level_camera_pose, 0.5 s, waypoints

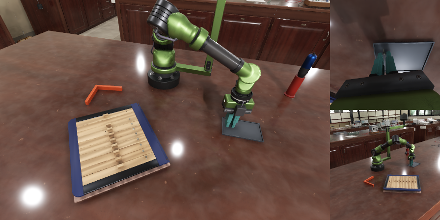R 269 493 492, -1 100 0, 100 1 -7, 11. Camera 508, 2 66 75, 100 -2 0
R567623373499600500600501493011

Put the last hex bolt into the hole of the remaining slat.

R567619374499600500594501533011
